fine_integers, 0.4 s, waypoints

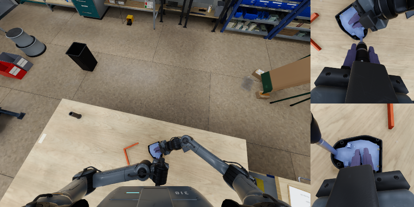R 168 -7 52, -23 69 -69, 81 53 26, 9. L 106 -30 187, 11 -4 -99, -33 -94 0, 31. Base. Head 0 69. Camera 216 0 970, 36 0 -93, 0 -100 0
16754,-740,5236,-10661,-22349,-7633,947,10587,-3006,18680,30754,-5192,1787,3127,0,0,0,7,12000

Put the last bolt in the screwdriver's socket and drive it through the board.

16749,-787,5209,-10663,-22364,-7617,986,10605,-3082,18417,30753,-5190,1788,0,7,1,-4,15,12000
